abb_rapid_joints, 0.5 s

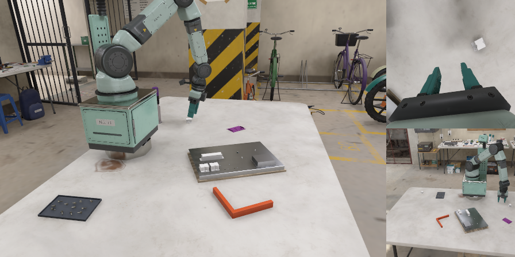R joints -48 46 2 120 22 25 30, 211 282 846, -24 1 -97, 3 100 0, 49. Camera 550 -932 1271, -25 89 -37, 97 26 -2
MoveAbsJ [-47.7,46.0,2.3,119.5,22.3,24.5,30.4], vmax, fine, tool0;
g_MoveTo 49.0;

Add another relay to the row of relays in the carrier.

MoveAbsJ [-69.2,50.5,-4.7,112.6,16.7,19.1,38.3], vmax, fine, tool0;
g_MoveTo 41.0;
